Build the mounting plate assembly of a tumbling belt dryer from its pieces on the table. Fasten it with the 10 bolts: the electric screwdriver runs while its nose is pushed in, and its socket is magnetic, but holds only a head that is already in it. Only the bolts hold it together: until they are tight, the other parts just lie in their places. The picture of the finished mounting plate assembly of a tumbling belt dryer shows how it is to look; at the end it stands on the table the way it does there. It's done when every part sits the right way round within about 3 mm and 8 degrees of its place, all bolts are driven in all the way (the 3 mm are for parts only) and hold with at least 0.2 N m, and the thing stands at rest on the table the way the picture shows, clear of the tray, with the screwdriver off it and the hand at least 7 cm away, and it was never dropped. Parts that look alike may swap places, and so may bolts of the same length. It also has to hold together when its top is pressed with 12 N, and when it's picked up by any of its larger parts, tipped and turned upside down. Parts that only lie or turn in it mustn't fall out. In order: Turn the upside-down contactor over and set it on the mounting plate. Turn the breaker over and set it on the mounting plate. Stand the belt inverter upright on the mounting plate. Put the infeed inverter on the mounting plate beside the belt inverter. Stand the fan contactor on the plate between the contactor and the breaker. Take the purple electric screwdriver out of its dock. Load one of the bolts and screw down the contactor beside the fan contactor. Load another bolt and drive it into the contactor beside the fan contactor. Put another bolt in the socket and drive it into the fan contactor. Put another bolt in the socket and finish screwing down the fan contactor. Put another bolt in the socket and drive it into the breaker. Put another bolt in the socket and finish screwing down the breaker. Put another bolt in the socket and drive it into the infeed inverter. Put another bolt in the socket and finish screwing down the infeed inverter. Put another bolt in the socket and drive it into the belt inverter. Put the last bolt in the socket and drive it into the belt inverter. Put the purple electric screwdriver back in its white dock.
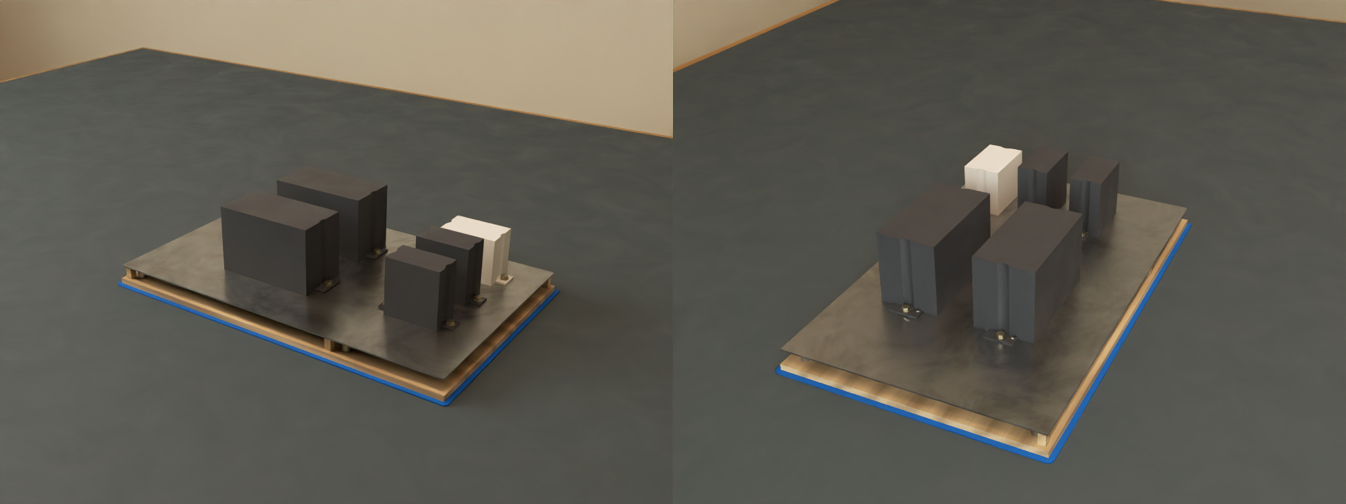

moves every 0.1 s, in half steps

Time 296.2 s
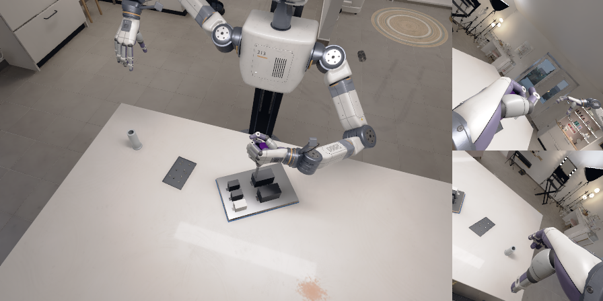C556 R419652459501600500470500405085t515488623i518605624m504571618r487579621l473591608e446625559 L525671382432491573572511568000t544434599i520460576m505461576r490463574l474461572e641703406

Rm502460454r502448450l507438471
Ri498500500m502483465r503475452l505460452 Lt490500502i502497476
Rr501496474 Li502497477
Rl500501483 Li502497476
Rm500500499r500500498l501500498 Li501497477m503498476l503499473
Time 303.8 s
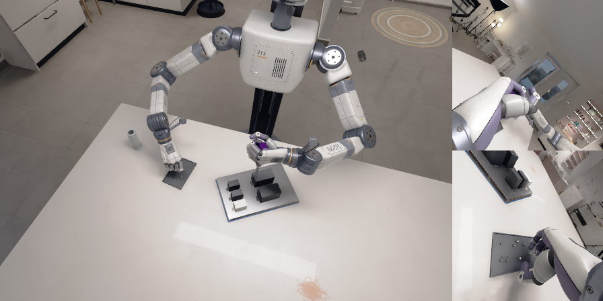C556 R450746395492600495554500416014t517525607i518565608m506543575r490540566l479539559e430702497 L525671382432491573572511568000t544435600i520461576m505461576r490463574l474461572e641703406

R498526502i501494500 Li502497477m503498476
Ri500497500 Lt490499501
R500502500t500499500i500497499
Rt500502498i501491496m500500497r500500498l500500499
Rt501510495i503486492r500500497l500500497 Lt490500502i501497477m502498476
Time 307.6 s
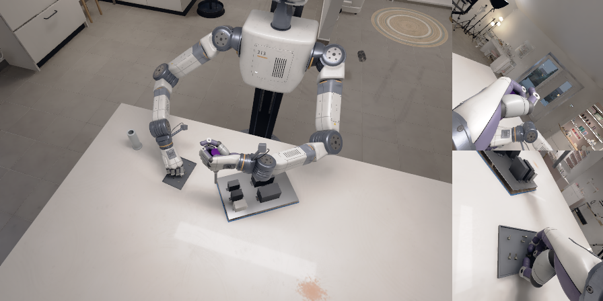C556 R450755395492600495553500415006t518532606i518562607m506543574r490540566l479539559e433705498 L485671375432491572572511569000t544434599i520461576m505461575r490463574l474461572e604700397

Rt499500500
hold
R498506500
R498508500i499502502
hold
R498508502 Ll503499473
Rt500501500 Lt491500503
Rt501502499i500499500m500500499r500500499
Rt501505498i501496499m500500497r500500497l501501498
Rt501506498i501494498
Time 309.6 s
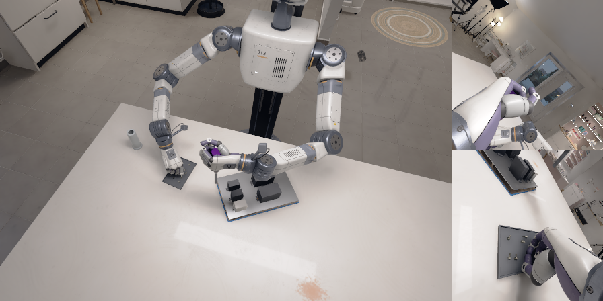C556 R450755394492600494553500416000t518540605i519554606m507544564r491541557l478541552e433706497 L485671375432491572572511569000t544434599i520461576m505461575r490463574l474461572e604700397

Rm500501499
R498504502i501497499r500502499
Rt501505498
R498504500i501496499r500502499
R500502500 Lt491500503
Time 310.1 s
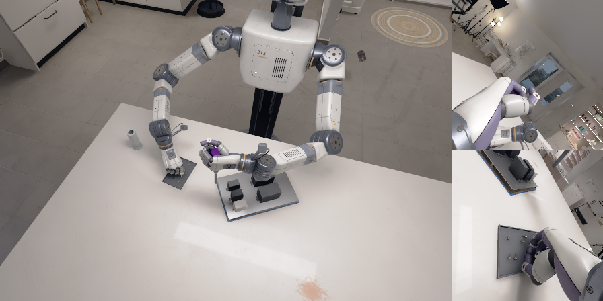C556 R450755394492600494553500415000t518541605i520554606m507545563r490543556l478542551e433705497 L485671375432491572572511569000t544434599i520461576m505461575r490463574l474461572e604700397

R500500502
R500498502
R500496502
R500494502 L500498500498500500500
R498492500
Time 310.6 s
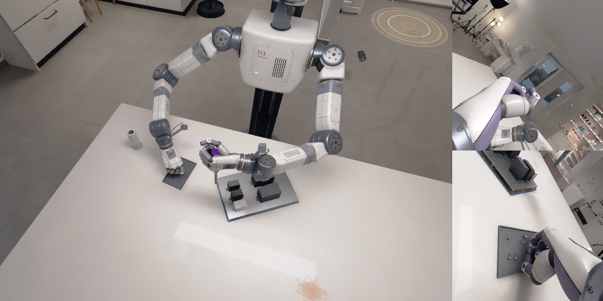C556 R450754395492600495554500416000t518541605i520554607m507545563r490543556l478542551e432705497 L485671375432491572572511569000t544435600i520461576m505461575r490463574l474461572e604700397

R498494500
R500496500
hold
Lt490500501
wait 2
R500498500t500503498 Lt491500502
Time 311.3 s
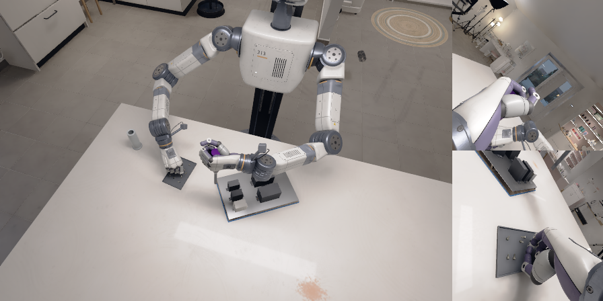C556 R450753395492600495553500416000t518541605i520554607m507545563r490543556l478542551e432705497 L485671375432491572572511569000t543434599i520461576m505461575r490463574l474461572e604700397

R500490500i500497498
R500482500t500502499i500498499
R500478502r500499501 Lt491500503
R502482502t500501499m500500501l500499501
R502490500m500500502r500499502 Ll502499473
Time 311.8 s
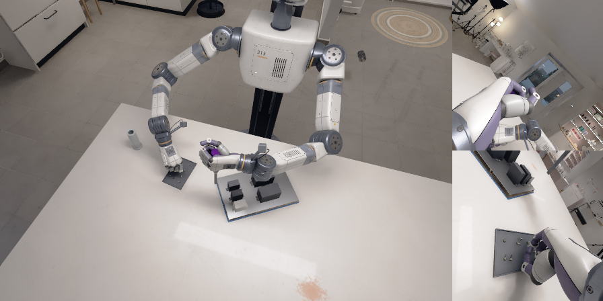C556 R450749395492600495553500415000t518540605i519554607m507545563r490542557l478541552e431704497 L485671375432491572572511569000t544435600i520461576m505461575r490463574l474461572e604700397

Ri500499499l501499501
R500500500t500502499i500498499m500500502l501500501
Rr500500501l501500501
hold
Rr500500501l500500501
Rt500502500m500499501 Ll503499473
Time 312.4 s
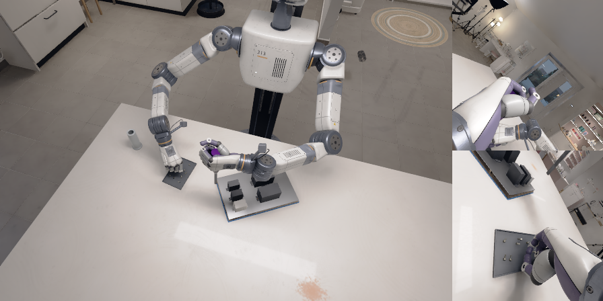C556 R450749395492600495553500416000t518540605i519554607m507545566r490542559l479541553e431703497 L485671375432491572572511569000t544435600i520461576m505461575r490463574l474461572e604700397

hold
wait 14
Lt490500501
hold
R500498500
R500496500498498502500
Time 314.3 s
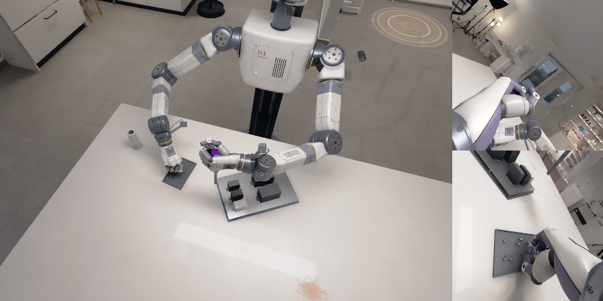C556 R450749395492600495553500416000t518541606i519554607m507544567r490542559l478541554e431703497 L485671375432491572572511569000t543434599i520461576m505461575r490463574l474461572e604700397

R502490500 Lt491500503
R508486500494496506500
R514480500490494508500
R520478500486492510500
R524476498482490514500
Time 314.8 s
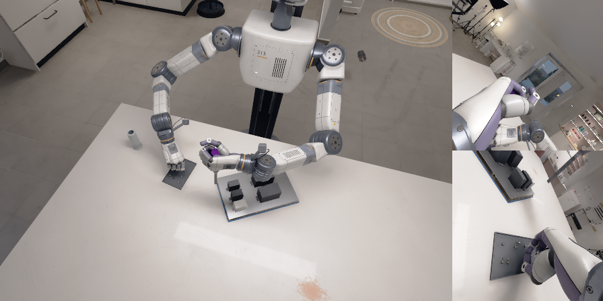C556 R452745394487598488557497418000t518541606i519554607m507544567r490542559l478541554e431703499 L485671375432491572572511569000t544434599i520461576m505461575r490463574l474461572e604700397

R528478496478488518500
R532478496476486520500
R534478498474484520500
R534478498474484520500
R534478498472484520500
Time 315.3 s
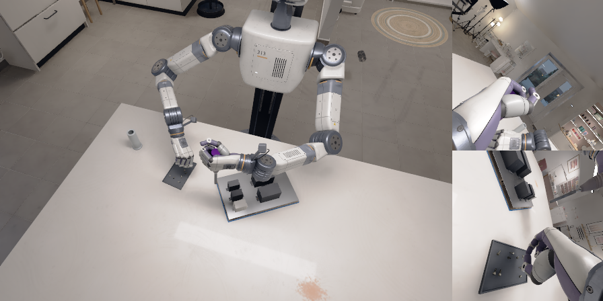C556 R460740392474590465568492427000t518541606i519554607m507544567r490542559l478541554e431703503 L485671375432491572572511569000t544434599i520461576m505461575r490463574l474461572e604700397

R534480498472484520500
R536482498472484520500
R536482496474484520500 Lt491500503
R536480496474484520500
R534480498474484522500
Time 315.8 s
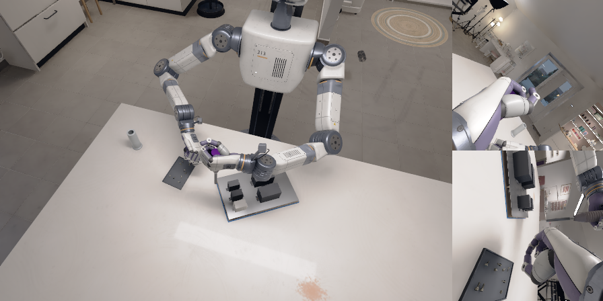C556 R468734391466573441579489439000t518541606i519554607m507544567r490542559l478541554e432706507 L485671375432491572572511569000t544435600i520461576m505461575r490463574l474461572e604700397

R534480498472484522500
R532482498472484520500
R532482496472484520500 Lt490500501
R532482494474484520500
R532482494474484522500
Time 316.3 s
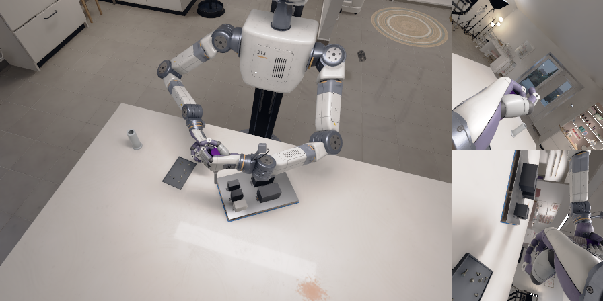C556 R476728389464550421588491454000t518541606i519554607m507544567r490542559l478541554e435709510 L485671375432491572572511569000t544435600i520461576m505461575r490463574l474461572e604700397

R530482496474486520500
R528482496474486520500 Lt491500502
R526484496476486518500 Ll502499473
R522488496480488516500
R520490496484490512500
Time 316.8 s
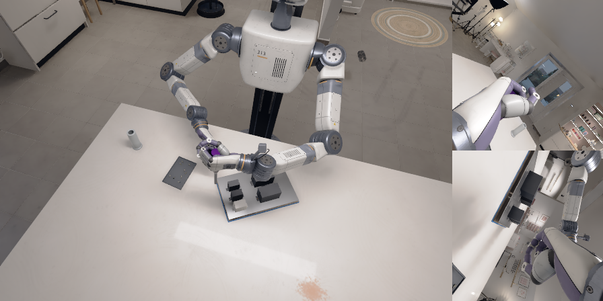C556 R483723387468526409594498466000t518541606i519554607m507544567r490542559l478541554e438713511 L485671375432491572572511569000t544434599i520461576m505461575r490463574l474461572e604700397

R514492498488494508500
R508494500492496506500
R504498500
Ll503499473
R500500500 Lt491500503
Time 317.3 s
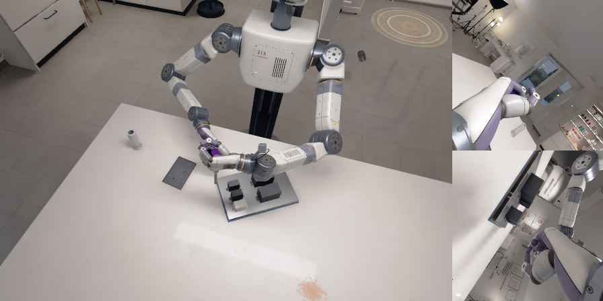C556 R486722387470519407595500469000t518541606i519554607m507544567r490542559l478541554e439714511 L485671375432491572572511569000t544435600i520461576m505461575r490463574l474461572e604700397

hold
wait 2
Rt500501500
hold
hold
Ri501497498
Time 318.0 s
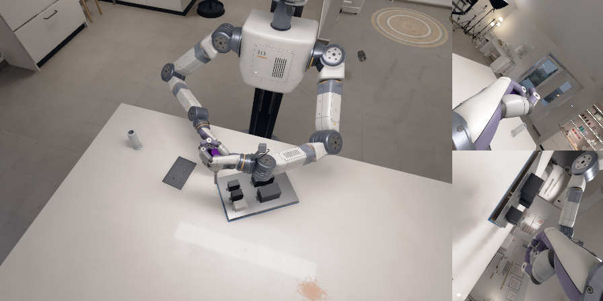C556 R486722387470519407595500469000t518540606i519553607m507544567r490542559l478541554e439714511 L485671375432491572572511569000t544435600i520461576m505461575r490463574l474461572e604700397

Rt500502499
Lt490499501
Ri499499501
Rt500502499
Ri500499500
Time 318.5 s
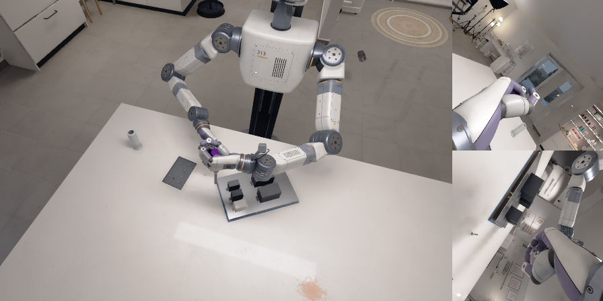C556 R485722387470519407595500469000t518541606i519552607m507544567r490542559l478541554e439714511 L485671375432491572572511569000t544434599i520461576m505461575r490463574l474461572e604700397

Rt500503499
hold
hold
hold
Lt491500502
Li502497477
hold
hold
hold
Li501497477
hold
hold
hold
hold
hold
Lt491500503
hold
hold
Lt490500502
hold
hold
hold
hold
Lt490500501l502499473
Li500497477r501495473
hold
hold
Li501497477
Lt491500503l503499473
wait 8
Lt491500502i502497477
hold
hold
hold
hold
hold
Li501497477
hold
hold
hold
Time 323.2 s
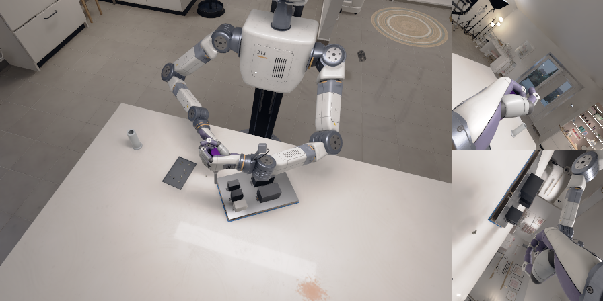C556 R485722387470519407595500469000t517542606i519553607m507544567r490542559l478541554e439714511 L485671375432491572572511569000t544435600i520461576m505461575r490463574l474461572e604700397

R504500496
R500500500
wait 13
Li500497477
hold
hold
Li501497477
hold
hold
hold
hold
Lr502494473
hold
hold
hold
hold
Li502497477
hold
hold
hold
Lt491499501i501497477r501495473
hold
Ll502499473
hold
Lt491500502
hold
